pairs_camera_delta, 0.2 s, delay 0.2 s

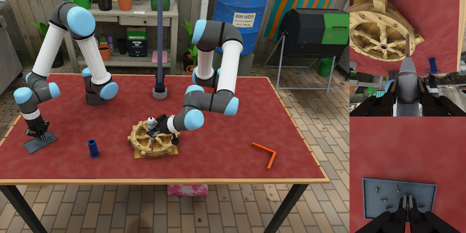R -725 106 1324, -5 75 66, 59 -51 63, 2. L -103 63 1156, -66 19 73, -56 52 -64, 37. Camera 1001, 4 -76 -65

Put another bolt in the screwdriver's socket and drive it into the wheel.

R: position x=+0 y=+0 z=+0 grip=-2 | L: position x=+0 y=+5 z=+4 rotation rx=-0.2 ry=+0.1 rz=-0.1 grip=-10
